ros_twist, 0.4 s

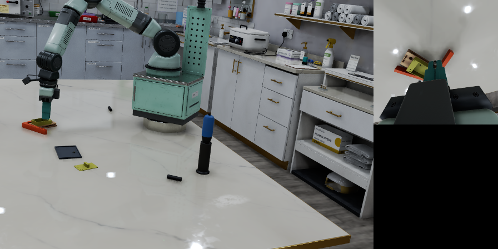R 370 -367 65, 2 -5 -100, 88 47 -1, 6. Camera 1778 731 598, -90 -32 -29, -36 93 10

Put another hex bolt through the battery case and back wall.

twist: {linear: {x: -0.065, y: -0.084, z: -0.017}, angular: {x: 0.37, y: 0.23, z: 0.39}}
gripper: {position: 0.000}
